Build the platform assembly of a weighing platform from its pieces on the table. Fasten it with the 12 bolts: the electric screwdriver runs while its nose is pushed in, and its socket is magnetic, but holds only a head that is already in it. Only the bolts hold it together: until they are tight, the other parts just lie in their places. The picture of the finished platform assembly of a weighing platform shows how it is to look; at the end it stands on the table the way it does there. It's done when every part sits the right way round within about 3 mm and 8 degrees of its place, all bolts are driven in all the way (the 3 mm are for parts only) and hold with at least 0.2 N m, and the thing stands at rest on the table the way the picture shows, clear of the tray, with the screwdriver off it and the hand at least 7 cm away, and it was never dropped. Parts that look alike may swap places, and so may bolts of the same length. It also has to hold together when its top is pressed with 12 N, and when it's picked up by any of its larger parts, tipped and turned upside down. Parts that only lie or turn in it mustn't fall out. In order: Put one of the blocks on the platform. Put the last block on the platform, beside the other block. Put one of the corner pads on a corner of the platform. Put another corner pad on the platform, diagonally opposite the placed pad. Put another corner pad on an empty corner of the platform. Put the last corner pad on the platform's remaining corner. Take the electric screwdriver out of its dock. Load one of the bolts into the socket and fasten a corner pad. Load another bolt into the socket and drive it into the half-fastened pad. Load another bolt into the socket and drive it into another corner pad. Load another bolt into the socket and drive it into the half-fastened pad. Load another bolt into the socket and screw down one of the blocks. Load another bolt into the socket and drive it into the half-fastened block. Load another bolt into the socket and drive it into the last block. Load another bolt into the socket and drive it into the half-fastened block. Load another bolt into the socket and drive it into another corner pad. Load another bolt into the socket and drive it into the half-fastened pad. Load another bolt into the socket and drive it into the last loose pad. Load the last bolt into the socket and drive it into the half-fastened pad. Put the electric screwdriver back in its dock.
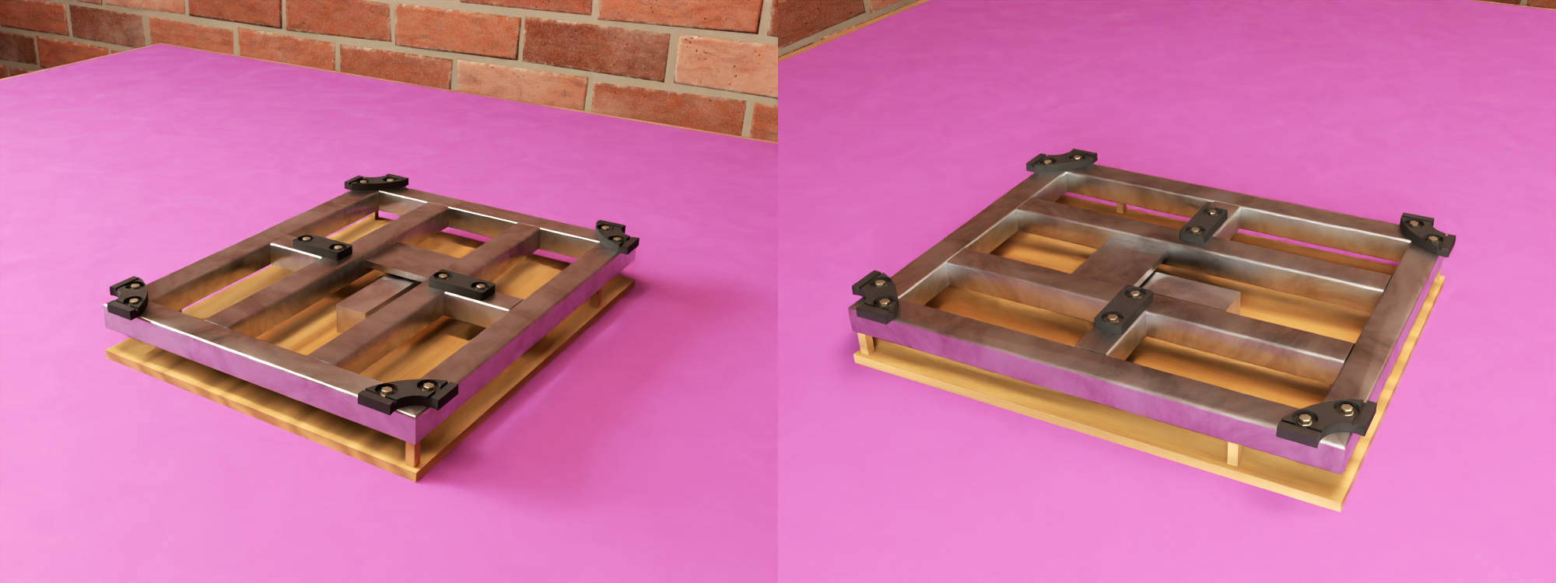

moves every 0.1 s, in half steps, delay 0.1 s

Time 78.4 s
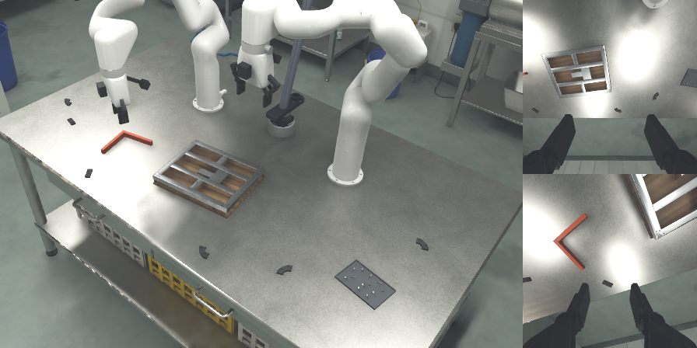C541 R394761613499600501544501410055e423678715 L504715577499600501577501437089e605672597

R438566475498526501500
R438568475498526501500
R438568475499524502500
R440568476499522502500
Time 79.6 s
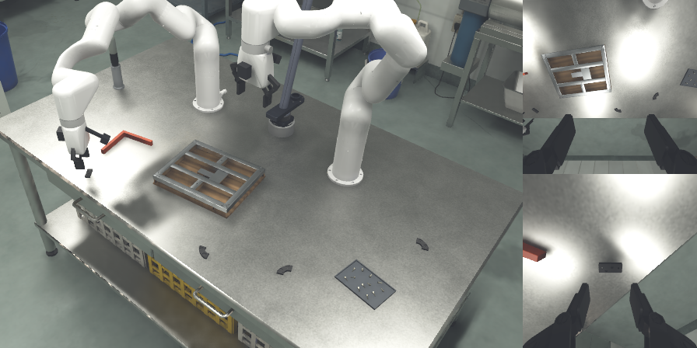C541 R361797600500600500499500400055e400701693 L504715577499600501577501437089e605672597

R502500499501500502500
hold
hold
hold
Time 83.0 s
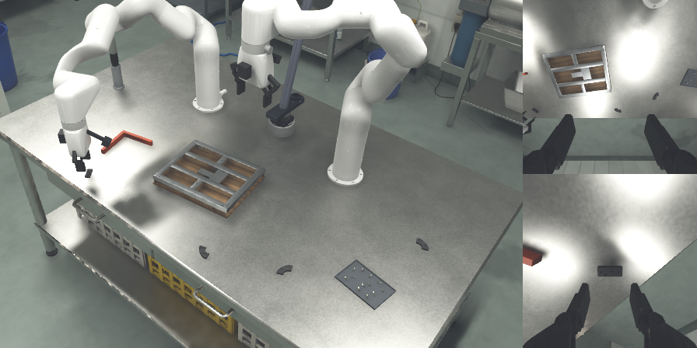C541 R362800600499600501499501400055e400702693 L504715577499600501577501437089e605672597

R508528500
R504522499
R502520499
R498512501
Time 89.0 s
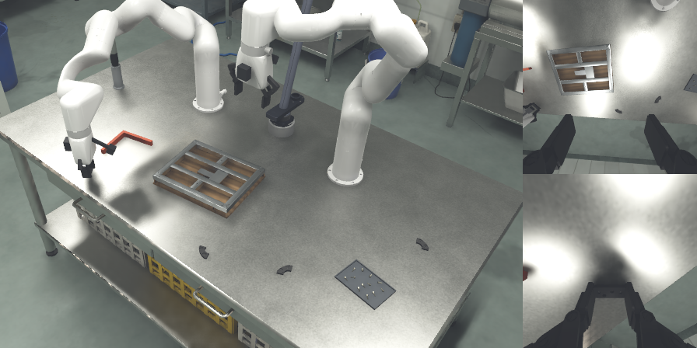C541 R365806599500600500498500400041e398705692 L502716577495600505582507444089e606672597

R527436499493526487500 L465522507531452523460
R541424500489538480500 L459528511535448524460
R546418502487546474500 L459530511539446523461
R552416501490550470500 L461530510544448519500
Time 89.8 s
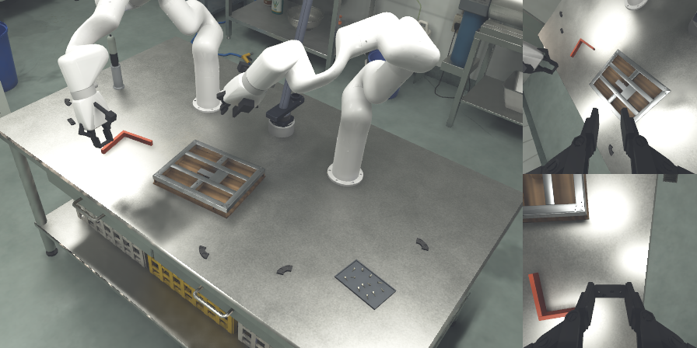C541 R384773599527594478438500421041e408689707 L485729582453579540588538528030e612675597

R565428495500554452500 L461542508556460508500
R565434497501554450500 L461546508560464507500
R567444497504552445500e523486533 L459552511563466504500
R565454497508550442500 L461552510565468502500
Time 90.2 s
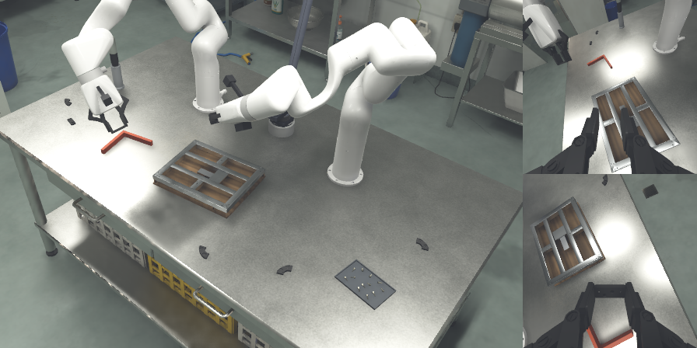C541 R398758598546581463416526453041e414684715 L476738584437556554573521565030e608674593

R566464499510546444500 L464554512565474502500
R564472500512542443500 L463558510566478499500e391484510
R559484497513534447500 L465550509560482499500
R553492499514530449500 L468540504554486500500e315506608
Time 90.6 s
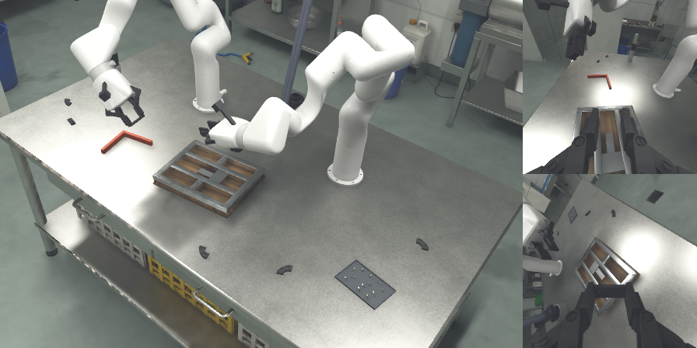C541 R412751598561562452424563484041e418682721 L468750587427529562560484578030e590671591

R557498497514530445500 L468536504550490503500
R562504500517530440500 L468544502552492501500
R566512499521526437500 L476538502544494501500
R566518499522524434500 L486524502529496501500
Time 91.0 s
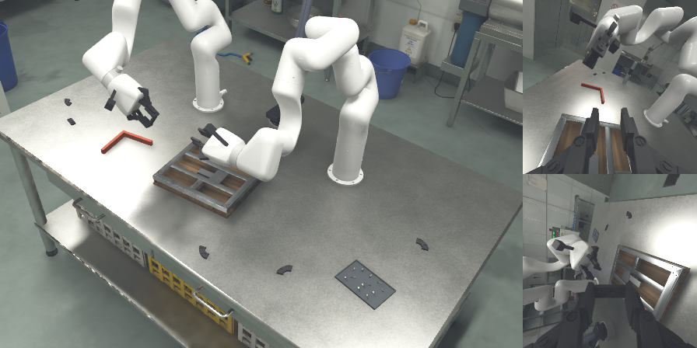C541 R425750598572541444455589508041e415685726 L462759588423507563554456571030e554677608

R566526499524520434500 L494510500513498503500
R564532500524516434500
R564536500525510436500
R556534500522508443500
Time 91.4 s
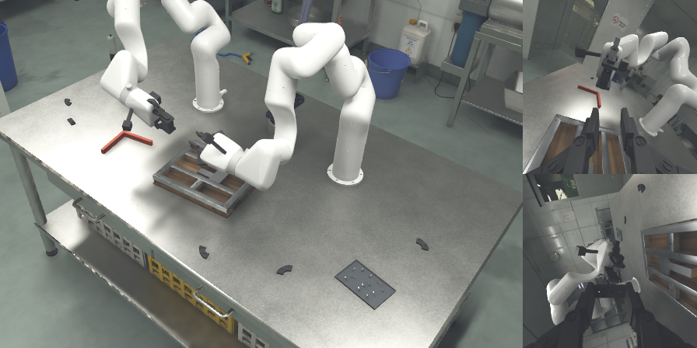C541 R440756598578514439506596529041e407692726 L460761588422500563554450568030e545682608

R542524502516504459500
R525516502510502475500
R510506499505502488500
hold
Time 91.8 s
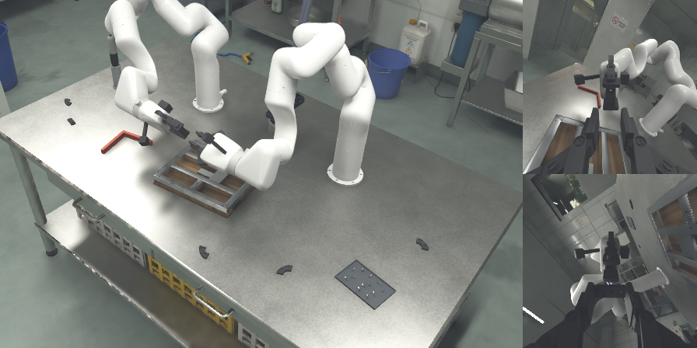C541 R447761598578499437532587538041e399702724 L460761588422500563554450568030e545682608

R500500500
hold
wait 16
L496500501
L493498506
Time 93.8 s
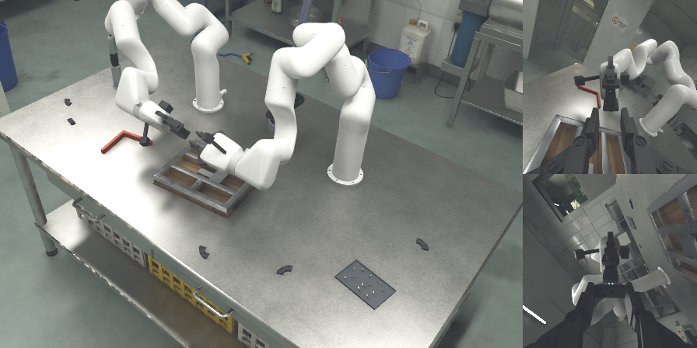C541 R448761598577499437533586538041e398702724 L460761588422500563554450568030e545682608

L485498514502502499500
L473498524
L470500526499502498500
L473502524
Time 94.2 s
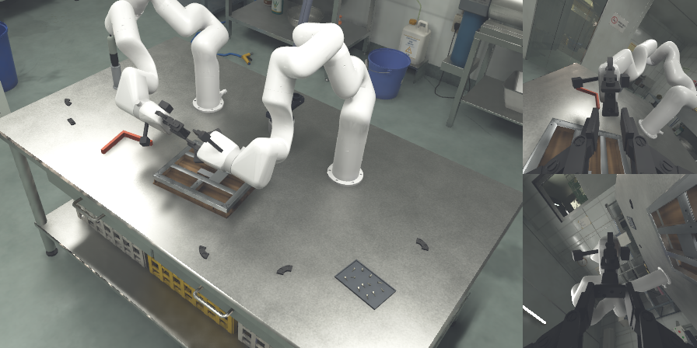C541 R448761598577499437533586538041e398702724 L457760591423500563555450567030e544682609

L479500516
L485500514
L489498507e496504509
L493498506
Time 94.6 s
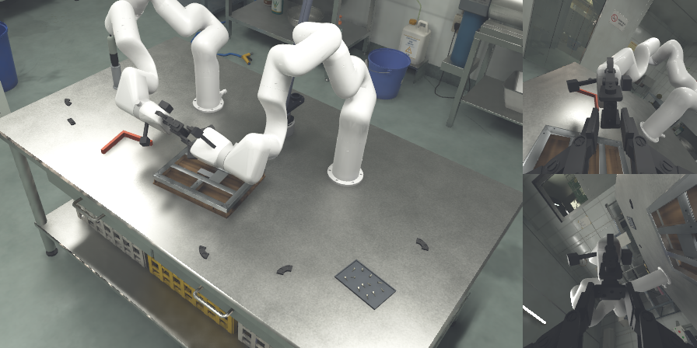C541 R448761598577499437533586538041e398702724 L452761594423501564555449567030e544682610

L497500503
hold
hold
L499500498500500500479
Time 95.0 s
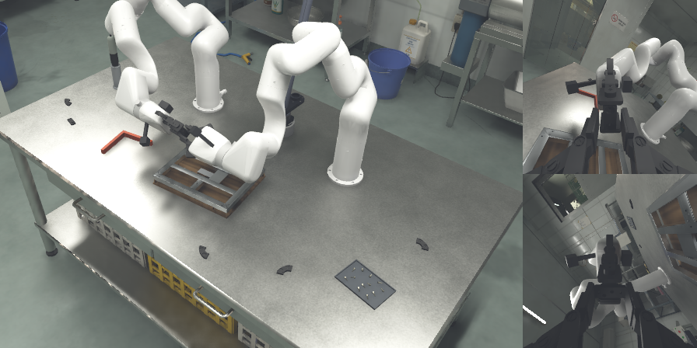C541 R448761598577499437533586538041e398702724 L451760595423501564555449567030e544683612

hold
hold
hold
hold
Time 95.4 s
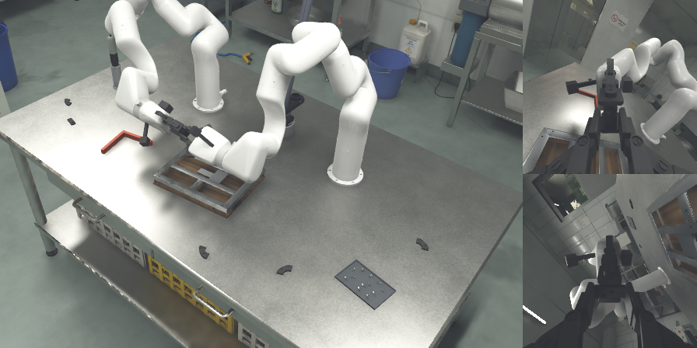C541 R448761598577499437533586538041e398702724 L451760595423501564555449567019e544683612

hold
hold
hold
hold
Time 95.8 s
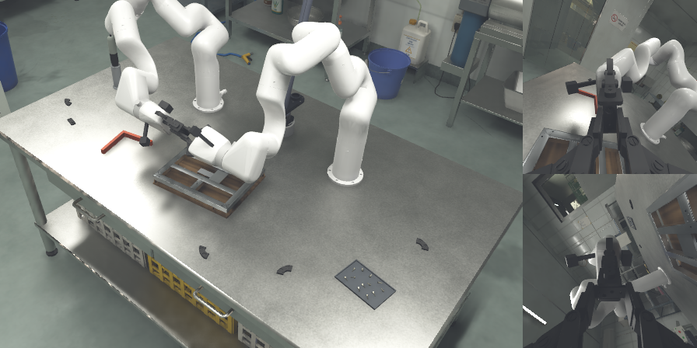C541 R448761598577499437533586538041e398702724 L451760595423501564555449567017e544683612

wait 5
R500500500498500501515
hold
hold
hold
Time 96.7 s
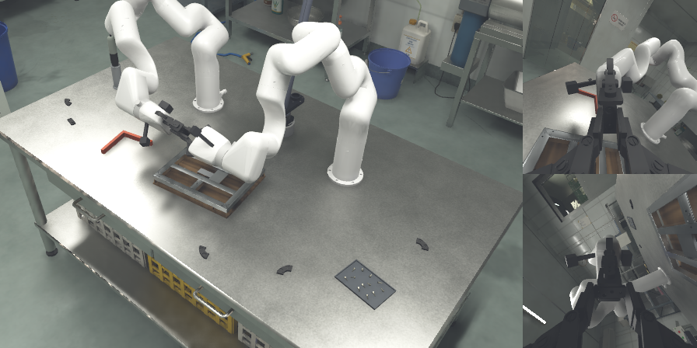C541 R448761598577499437532587538046e398702724 L451760595423501564555450567017e544683612

L501500502
hold
hold
L500500500
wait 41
R497500503 L502500499
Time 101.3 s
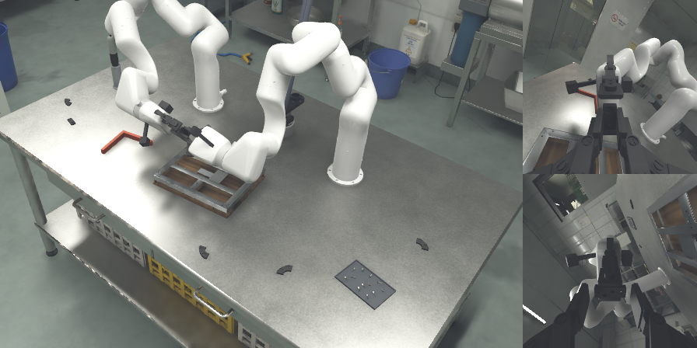C541 R448761598577499437532587538056e398702724 L451760595423501564555449567017e544683612

R491500506 L504500499
R479500516 L507500494
R465500526501500502475 L508500492
R449504536500498508500 L512502489499500498500
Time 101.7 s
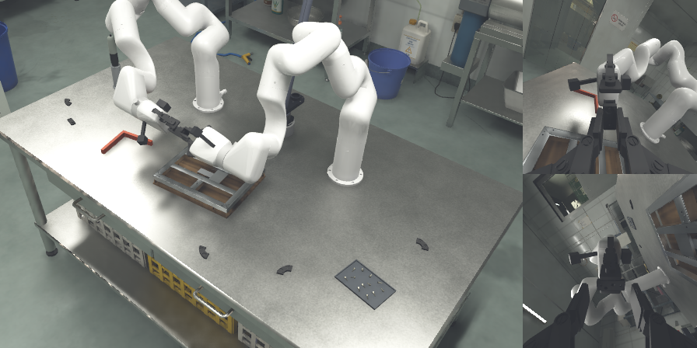C541 R444761600577499436532587538056e399702726 L452760594423501564555449567017e544683611

R441504544496498518500 L515502488500500494500
R428508550494498531500 L515506488499498482500
R424510551492494541500 L513510495498498468500
R419514552492492550500e549458512 L513516501496496452500
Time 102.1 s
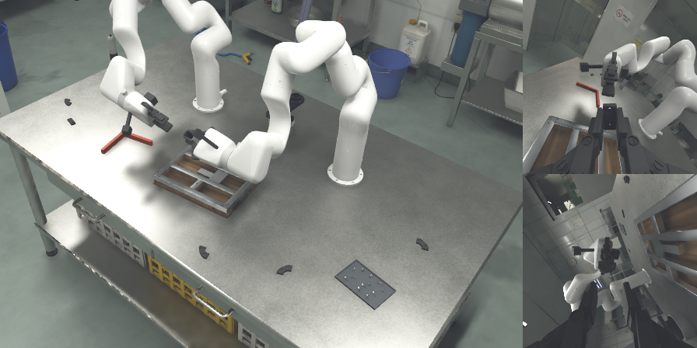C541 R430763610577510437516592535030e406696733 L455761592423508563549444567017e546681610

R420516552491490552500 L515520500495492439500
R418514550491486552500 L513524501495488433500
R419514552493484551500 L510526499493484432500e564476492
R417516555493482551500 L510526499491480432500
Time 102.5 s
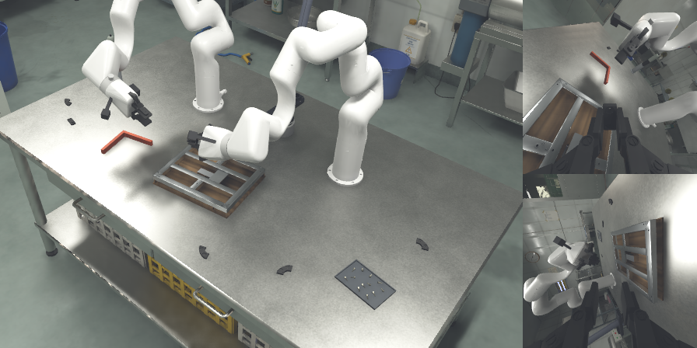C541 R413766621573535441478593529031e415689736 L458766592430542558516431570017e561674610

R415518555494480549500 L510526497487476435500
R417520555496478549500e514486492 L510528497486472438500
R417522555498476548500 L508528500485470442500e498502525
R417524553498474546500 L510532499483468444500
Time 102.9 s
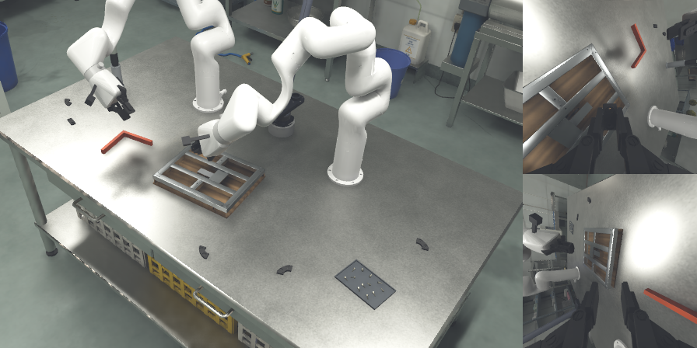C541 R394770633563558449442579518031e420685736 L460772592449576542470439574017e568671609

R418526550499474544500 L512536499480466445500
R422528551501472543500 L512538499478464446500e455532596
R423528553503470543500 L514538498476462448500
R419530554503468543500 L514538498476464455500
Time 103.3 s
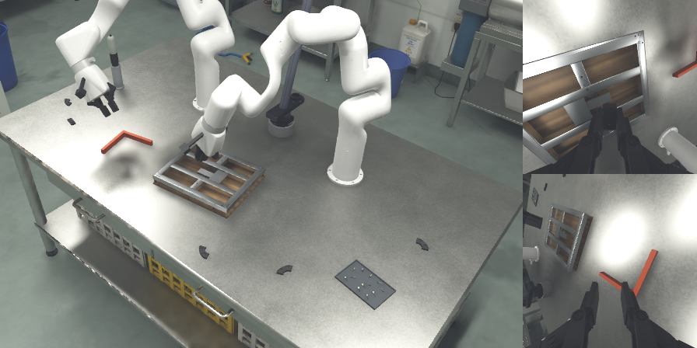C541 R376776645550577461417555503031e420685735 L463780592477595519432470567017e562675623

R422530551504466540500e492502492 L514534496476468463500
R420532552508466539500 L510526499480476472500
R420532552510466537500 L504514499490486484500
R422536551509464535500 L501504498496494493500
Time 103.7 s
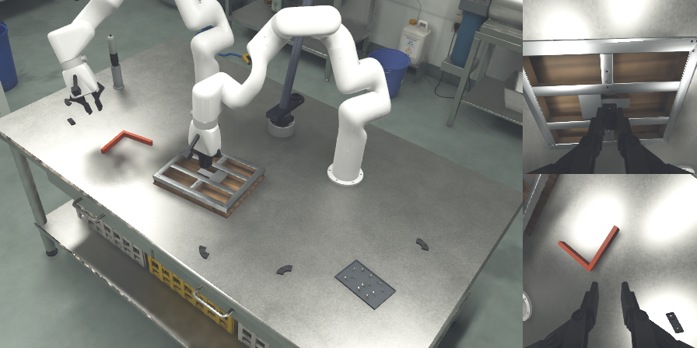C541 R359783657534591474406530482031e417686734 L465786591499600500415499553017e553686639

R418536550511464534500
R420534550512464532500e480510489
R420534550514464531500
R426532548516466529500
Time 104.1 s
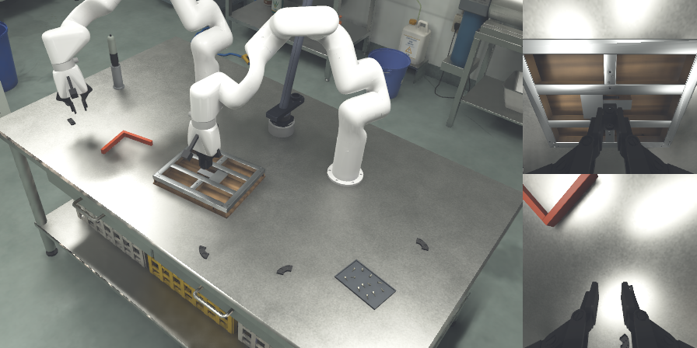C541 R341791668516598489410510458031e413689733 L465787591501600500414501552017e551687640

R436532539515468525500
R451522527511476518500
R475514515507486511500
R487504507504494507500
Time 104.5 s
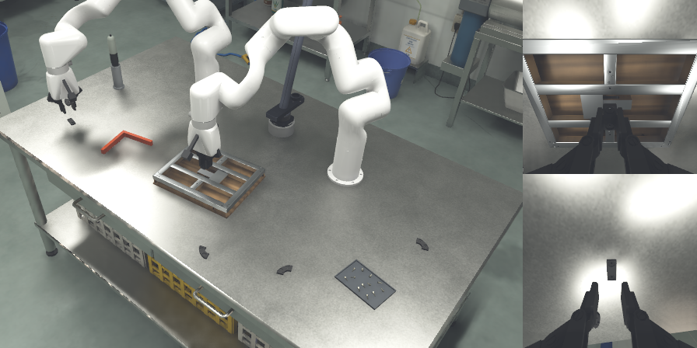C541 R328797677502600500420501440031e409693733 L465787591501600500414501552017e551687640

hold
hold
hold
hold
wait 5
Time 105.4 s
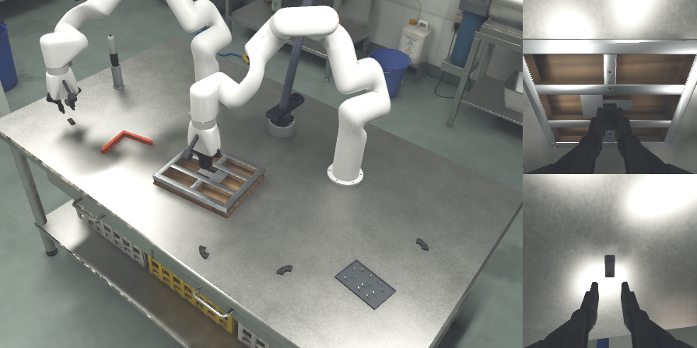C541 R328797677500600501421500439031e409693732 L465787591501600500414501552017e551687640

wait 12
L497504497
L494508491
L489516480
L484524469
L483528467e465522493
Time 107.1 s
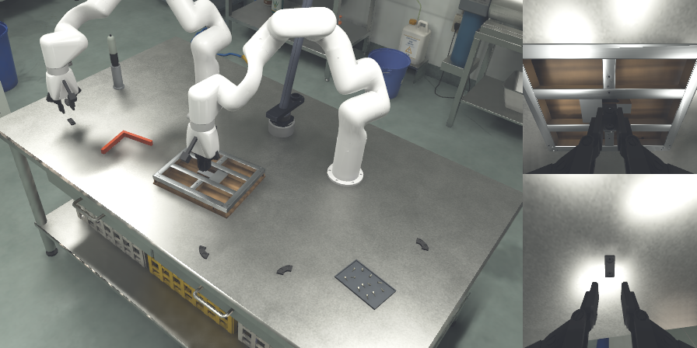C541 R328797677499600501421500439031e409693732 L464789589501600500414501552017e549688640

L484528471501500502500
L489524482
L496520491
L498514501
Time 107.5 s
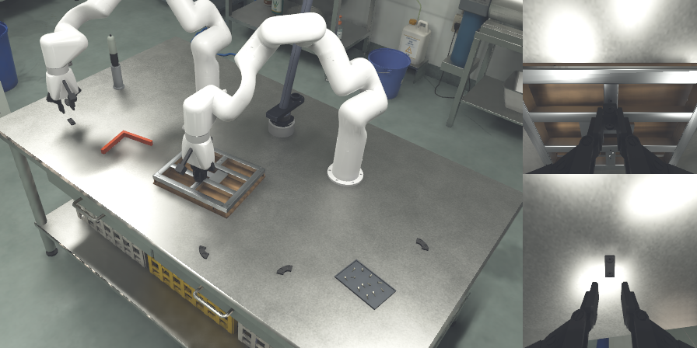C541 R328797677499600501421500439031e409693732 L461795583501600500414501551017e542693638

L501510502
L499506498
L500506500
L500506500
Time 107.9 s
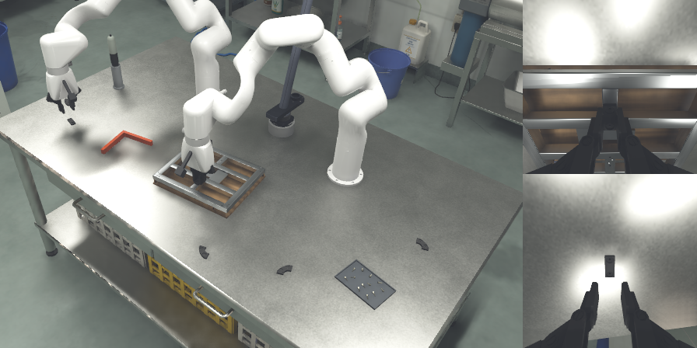C541 R328797677500600501421500439031e409693732 L460797583500600500414500552017e541693638

hold
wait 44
L500504500500500500515
R501504498 L500504500500500500514
R503510495
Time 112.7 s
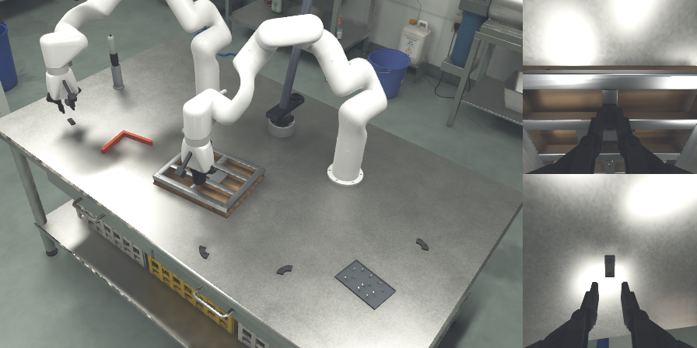C541 R328797677500600501421500439031e409693732 L460797583501600500414500551017e541694638

R506524492
R508534490
R510538489e487510491
R508532492
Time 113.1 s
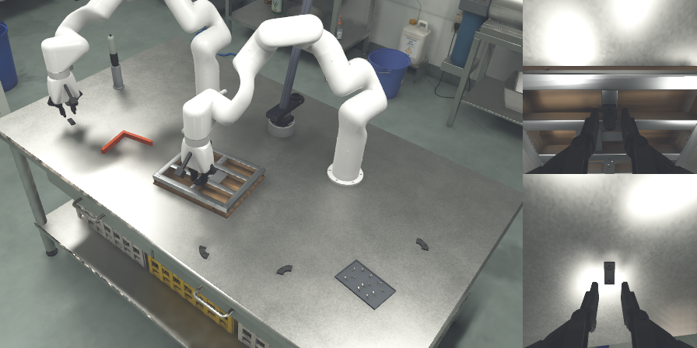C541 R329801675500600501421500439031e407694732 L460797583501600500414500551031e540694638

R505522495500500500500 L502500499
R500520500 L502498499
R499512498 L503488503
R500508500500500500478 L503474510
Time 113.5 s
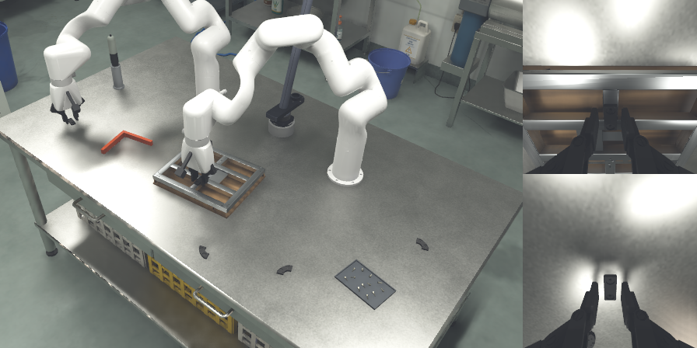C541 R330807674500600501421501439031e405696731 L460797583501600500414501551031e541694638

L509462518
L520458530e540476512
L521462532
L514474523
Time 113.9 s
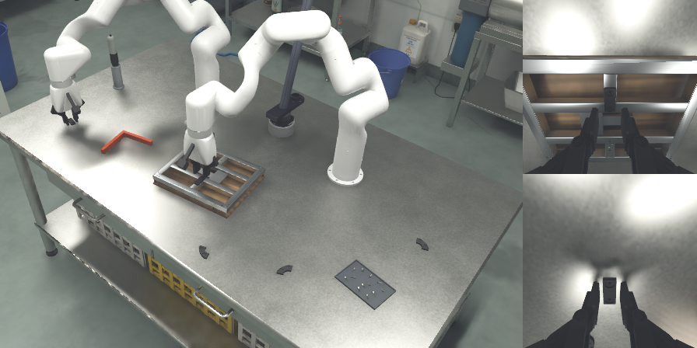C541 R330808674500600501421501439024e404697731 L463790587500600500414500552031e547689639

L509486512
hold
hold
L498498501
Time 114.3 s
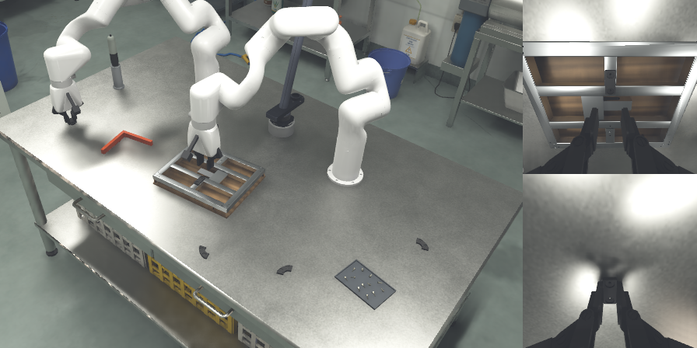C541 R330808674500600501421501439017e404697731 L465787590500600500414500551031e551687640

hold
hold
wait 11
R498496501
R498488501
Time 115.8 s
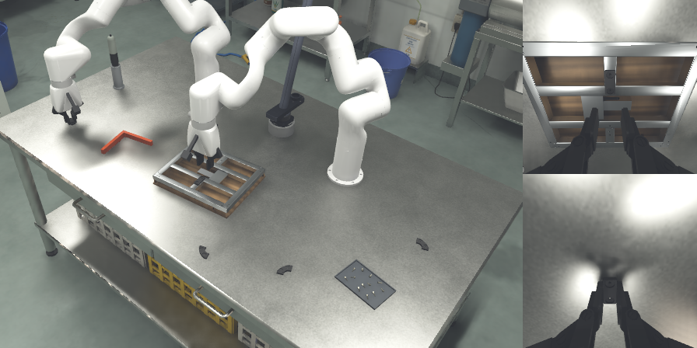C541 R330808674500600501421501439017e404697731 L465786590500600500414500552031e551687640

R500478500
R502472499
R502472501
R501474502
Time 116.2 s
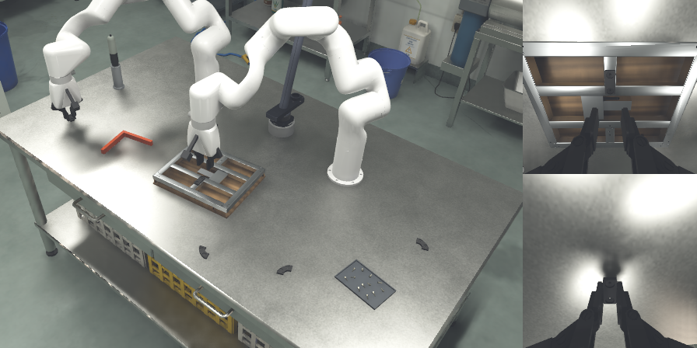C541 R330803674500600501421500439017e406695731 L465786590500600500414500552031e551687640

R501482502
R502492499
hold
hold
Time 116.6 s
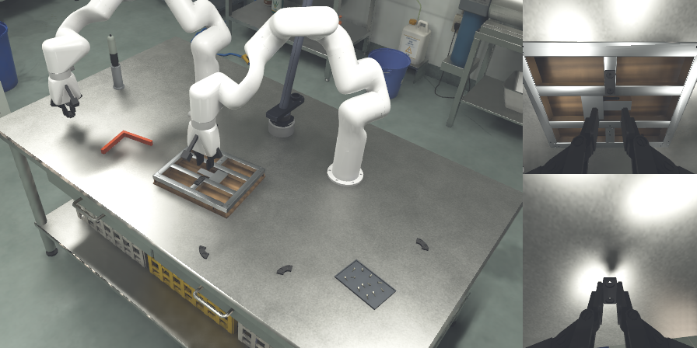C541 R330800674500600501421501439017e408693732 L465786590500600500414500552031e551687640

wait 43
R500498500 L501500496500498500500
R500492500 L501498487500496500500
R501484498 L501494471500488500506
R507474494500496500500 L500492446500480500500
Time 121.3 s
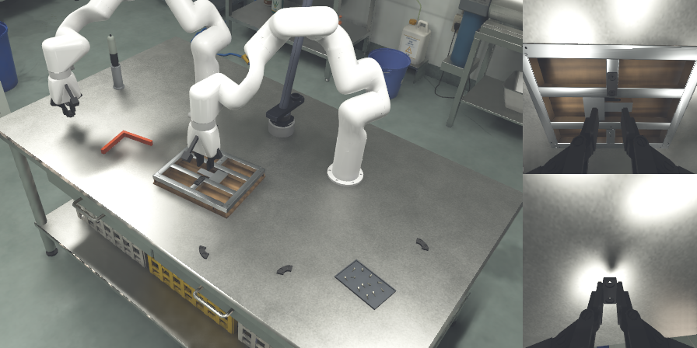C541 R330799674500600501421501439017e408693732 L465786588501600500413500549031e551687639

R521468486500490500500 L503492423500472500500
R543470476500482500500e531470492 L503492408500466500500e464516480
R564478467500476500500 L502494404500464500500
R576482459500470500500 L504500398500462500500
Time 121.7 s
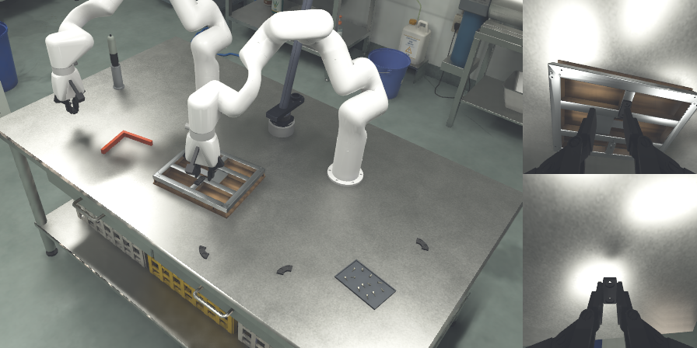C541 R337793670500600501427500431017e413689731 L465785571501600500404501529037e545689636

R582486456499468498500 L505504400500462500500
R590486450499466498500 L505512400500462500500
R585486453500466500500e538474488 L502516406500464500500
R586490451499466498500 L504520406498464501500
